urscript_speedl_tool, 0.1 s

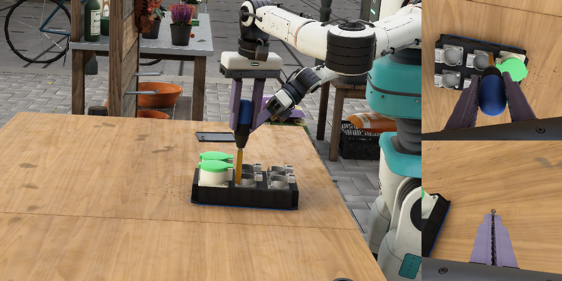R 110 524 1887, -73 59 -34, -6 45 89, 3. L 97 404 1570, -5 99 13, -95 -1 -31, 36. Base. Camera 1363, 2 27 96, 100 -6 0

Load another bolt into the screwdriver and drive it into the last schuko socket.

speedl(in_tool([-0.034, -0.097, 0.044, 0.17, 0.43, -0.58]), a=5) # right
rq_move(255) # right
speedl(in_tool([0.000, 0.000, 0.000, 0.00, 0.00, 0.00]), a=5) # left
rq_move(203) # left
set_base([0.000, 0.000, 0.00])
